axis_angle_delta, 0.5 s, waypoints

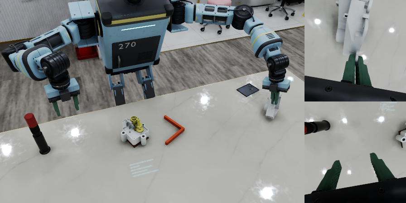R 472 -393 265, 1 -4 -100, -19 98 -4, 61. L 583 570 114, 25 10 -96, 82 50 27, 4. Camera 1219 -309 910, -70 25 -67, 34 94 0

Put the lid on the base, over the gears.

right position: -2.6 12.8 -0.4; rotation: -0.40 -0.22 0.89 32.1
left position: -1.1 -9.2 4.0; rotation: -0.58 0.81 -0.13 11.7; gripper: 0.0
